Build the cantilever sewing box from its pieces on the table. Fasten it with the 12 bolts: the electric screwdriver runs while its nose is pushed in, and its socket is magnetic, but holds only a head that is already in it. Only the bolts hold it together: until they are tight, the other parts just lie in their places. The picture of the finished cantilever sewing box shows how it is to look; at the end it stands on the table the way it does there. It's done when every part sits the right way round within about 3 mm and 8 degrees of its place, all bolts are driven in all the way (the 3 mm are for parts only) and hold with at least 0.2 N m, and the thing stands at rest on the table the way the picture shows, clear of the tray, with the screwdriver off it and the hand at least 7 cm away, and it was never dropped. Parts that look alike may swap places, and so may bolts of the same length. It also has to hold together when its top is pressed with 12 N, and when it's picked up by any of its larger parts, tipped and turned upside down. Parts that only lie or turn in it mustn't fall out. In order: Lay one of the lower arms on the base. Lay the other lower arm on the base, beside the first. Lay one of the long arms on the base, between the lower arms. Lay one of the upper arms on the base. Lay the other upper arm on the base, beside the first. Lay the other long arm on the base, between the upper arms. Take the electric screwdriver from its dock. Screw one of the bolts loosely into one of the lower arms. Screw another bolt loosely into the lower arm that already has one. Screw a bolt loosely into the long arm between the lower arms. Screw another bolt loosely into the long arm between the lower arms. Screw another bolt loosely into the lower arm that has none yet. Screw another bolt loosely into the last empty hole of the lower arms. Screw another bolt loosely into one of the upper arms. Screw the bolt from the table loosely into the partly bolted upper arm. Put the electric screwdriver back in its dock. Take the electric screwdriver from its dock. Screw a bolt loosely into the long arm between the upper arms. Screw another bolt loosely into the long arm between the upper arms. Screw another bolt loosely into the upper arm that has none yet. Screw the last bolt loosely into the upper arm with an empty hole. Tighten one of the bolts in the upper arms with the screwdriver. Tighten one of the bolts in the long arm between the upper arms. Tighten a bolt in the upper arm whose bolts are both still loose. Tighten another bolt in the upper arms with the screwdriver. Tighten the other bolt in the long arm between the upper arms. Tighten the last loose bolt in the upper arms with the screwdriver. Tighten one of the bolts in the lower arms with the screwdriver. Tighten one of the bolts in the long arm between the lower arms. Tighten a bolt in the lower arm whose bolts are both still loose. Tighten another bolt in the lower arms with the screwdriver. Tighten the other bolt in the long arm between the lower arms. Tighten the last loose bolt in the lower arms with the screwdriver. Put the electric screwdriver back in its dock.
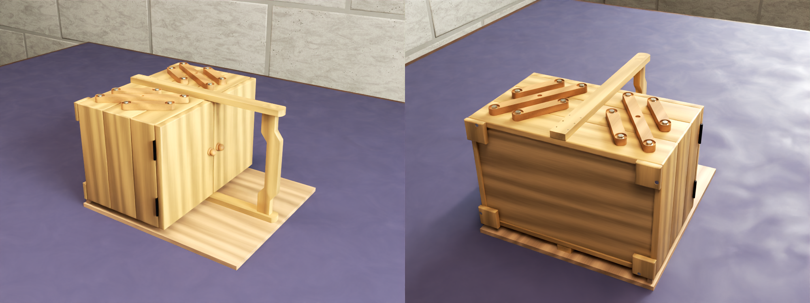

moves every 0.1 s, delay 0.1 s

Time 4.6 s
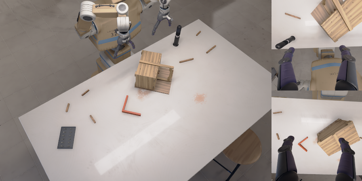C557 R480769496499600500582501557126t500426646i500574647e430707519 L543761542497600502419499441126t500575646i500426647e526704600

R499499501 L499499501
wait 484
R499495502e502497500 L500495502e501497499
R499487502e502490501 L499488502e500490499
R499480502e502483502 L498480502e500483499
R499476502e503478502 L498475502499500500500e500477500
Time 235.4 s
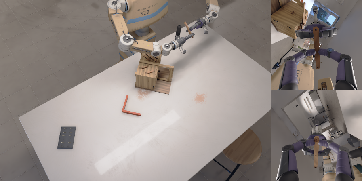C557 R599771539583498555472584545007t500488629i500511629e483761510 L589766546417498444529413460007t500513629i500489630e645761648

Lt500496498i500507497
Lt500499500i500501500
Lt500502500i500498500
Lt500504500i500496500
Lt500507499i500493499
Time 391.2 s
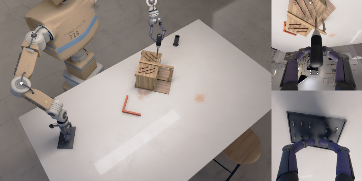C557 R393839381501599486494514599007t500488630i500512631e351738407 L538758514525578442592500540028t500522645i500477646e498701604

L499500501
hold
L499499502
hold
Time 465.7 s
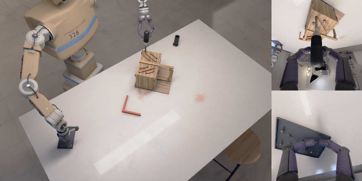C557 R395840373503600493532493405007t500488630i500512630e359744408 L518762526513578439598501521028t500522645i500477646e496708622

L499498501
hold
hold
hold
hold
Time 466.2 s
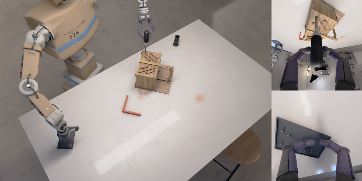C557 R395840373503600493532493406007t500488630i500512630e359744408 L518762525513578439598501521028t500522645i500477646e496708622

hold
hold
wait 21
L499497502
L499496502
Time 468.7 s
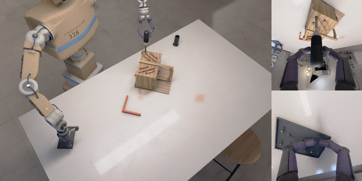C557 R395840373503600493532493405007t500488630i500512630e359744408 L518762526512578439598501521028t500522645i500477646e496708622

hold
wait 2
L499499502
L499500502
L499500501
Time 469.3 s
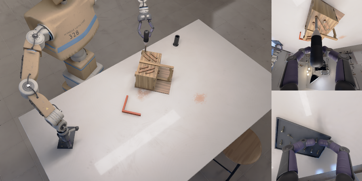C557 R395840373503600493532493405007t500488630i500512630e359744408 L518762526513578439598501521028t500522645i500477646e496708622

L499500501
L499500501
L499500502
L499498502
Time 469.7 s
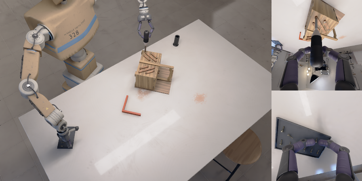C557 R395840373503600493532493405007t500488630i500512630e359744408 L518763526513578439598501521028t500522645i500477646e496708622

hold
hold
hold
hold
hold
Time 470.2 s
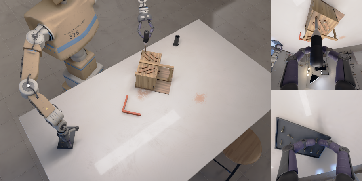C557 R395840373503600493532493406007t500488630i500512630e359744408 L518763526512578439598501521028t500522645i500477646e496708622

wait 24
L500499501
L499501501
L498502501
L499504502
L500505502
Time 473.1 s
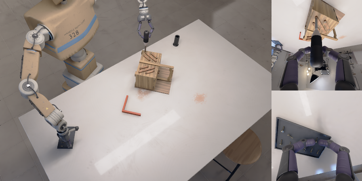C557 R395840373503600493532493405007t500488630i500512630e359744408 L518763525513578438598501521028t500522645i500477646e496708622

hold
L499504502
L499504502
L499504502
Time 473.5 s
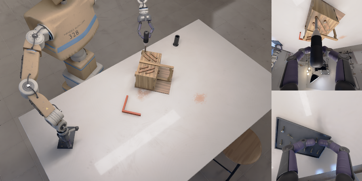C557 R395840373503600493532493405007t500488630i500512630e359744408 L518764525513578438598501521028t500522645i500477646e497709622

Lt500472487
hold
hold
hold
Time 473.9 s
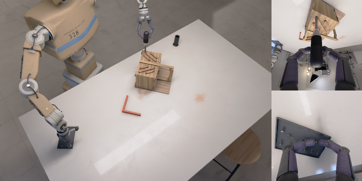C557 R395840373503600493532493405007t500488630i500512630e359744408 L518764525513578438598501521028t500522645i500477646e497709622

hold
hold
hold
hold
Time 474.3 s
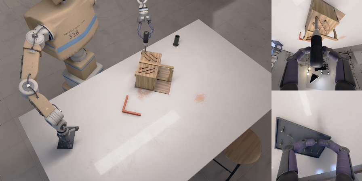C557 R395840373503600493532493406007t500488630i500512630e359744408 L518764525513578438598501521028t500522645i500477646e497709622

L500500502
L500499502
L499498502
L499497502
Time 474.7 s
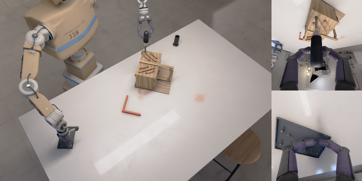C557 R395840373503600493532493405007t500488630i500512630e359744408 L518763525513578438598501521028t500522645i500477646e497709622

L499496502
L499493502
L499490502
L499489502
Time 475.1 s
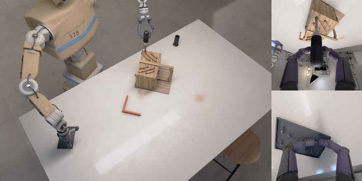C557 R395840373503600493532493406007t500488630i500512630e359744408 L518762526512578439598501521028t500522645i500477646e496708622

L500491501
L500492501
L499494501
L499496501
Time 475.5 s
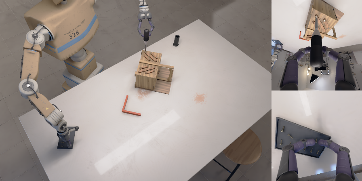C557 R395840373503600493532493405007t500488630i500512630e359744408 L518759526513578439598501521028t500522645i500477646e496706622

L499497502
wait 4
L499498501
hold
hold
hold
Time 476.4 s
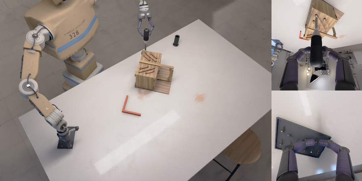C557 R395840373503600493532493405007t500488630i500512630e359744408 L518758526513578439598501521028t500522645i500477646e496706622

hold
hold
hold
hold
hold
hold
hold
hold
hold
hold
hold
hold
hold
hold
hold
hold
Li500541478
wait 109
R499499502500496500500
R499500502500492500500
R498501501500490500500
R498501500500490500500
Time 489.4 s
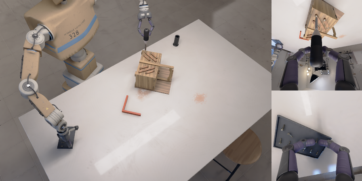C557 R395840373503600494541493409007t500488630i500512630e359744408 L518758526513578439598501521028t500522645i500477646e496706622

R499501501500494500500
R500502501
R499502501
R499502501
